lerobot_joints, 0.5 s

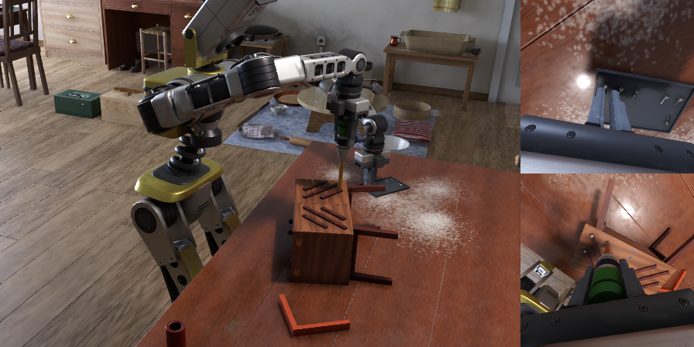R joints 116 -2 -101 72 -62 87 5, 430 73 303, 0 0 -100, 91 -41 0, 37. L joints 66 74 -92 93 -98 66 168, 392 429 19, 0 0 -100, 53 85 0, 9. Torso joints 396. Base. Camera 987 -1352 885, -45 79 -41, 86 50 2
{"right_j1.pos": 115.8, "right_j2.pos": -1.8, "right_j3.pos": -101.2, "right_j4.pos": 72.4, "right_j5.pos": -61.7, "right_j6.pos": 87.5, "right_j7.pos": 4.9, "right_grip.pos": 33, "left_j1.pos": 66.1, "left_j2.pos": 74.3, "left_j3.pos": -91.7, "left_j4.pos": 93.1, "left_j5.pos": -98.5, "left_j6.pos": 65.6, "left_j7.pos": 168.5, "left_grip.pos": 8, "t1.pos": 396.1, "forward.pos": 0.0, "left.pos": 0.0, "turn_left.pos": 0.0}

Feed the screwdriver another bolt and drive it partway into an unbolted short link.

{"right_j1.pos": 115.0, "right_j2.pos": -1.8, "right_j3.pos": -101.7, "right_j4.pos": 72.7, "right_j5.pos": -62.2, "right_j6.pos": 86.7, "right_j7.pos": 4.9, "right_grip.pos": 0, "left_j1.pos": 65.8, "left_j2.pos": 74.1, "left_j3.pos": -91.9, "left_j4.pos": 92.7, "left_j5.pos": -98.5, "left_j6.pos": 65.2, "left_j7.pos": 168.3, "left_grip.pos": 8, "t1.pos": 395.7, "forward.pos": 0.0, "left.pos": 0.0, "turn_left.pos": 0.0}
